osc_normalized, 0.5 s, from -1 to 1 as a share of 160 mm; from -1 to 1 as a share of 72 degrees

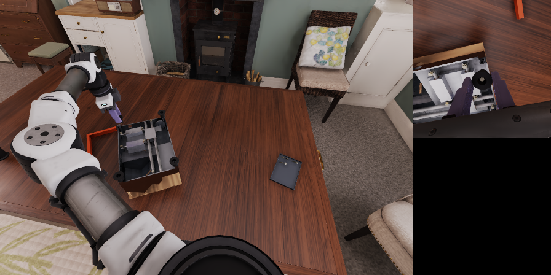R 739 466 178, 6 -7 -100, 87 49 2, 31. Base. Head 11 48. Camera 247 15 686, 66 13 -74, 19 -98 0

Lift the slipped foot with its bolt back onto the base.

[-0.007, 0.067, -0.003, 0.018, 0.058, -0.002, 0.60, 0.000, 0.000, 0.000, 0.000, 0.000]
